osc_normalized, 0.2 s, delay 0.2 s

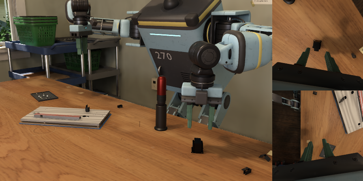R 401 -300 234, 0 1 -100, 94 34 0, 30. L 483 386 87, -3 -2 -100, -52 85 0, 48. Base. Camera 1194 813 409, -69 -67 -26, -70 72 0

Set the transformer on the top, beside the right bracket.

[0.000, 0.000, 0.000, 0.000, 0.000, 0.000, 0.45, 0.000, -0.005, -0.061, 0.004, -0.014, 0.026, 0.28, 0.000, 0.000, 0.000]
